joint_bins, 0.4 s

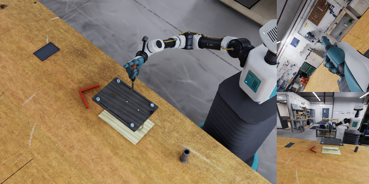R joints 26 58 102 114 -33 47, 584 -321 380, 29 95 9, 95 -30 4, 0, tips 55 100 78, 22 32 65, 5 28 62, -11 29 65, -28 37 70. Torso joints 287. Base. Camera 1193 520 1703, -35 -47 -81, -84 54 5

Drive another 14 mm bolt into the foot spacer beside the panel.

127 128 126 133 126 122 0 128 128 128 128 128 128 128 128 128 128 128 128 128 128 128 128 128 128 128
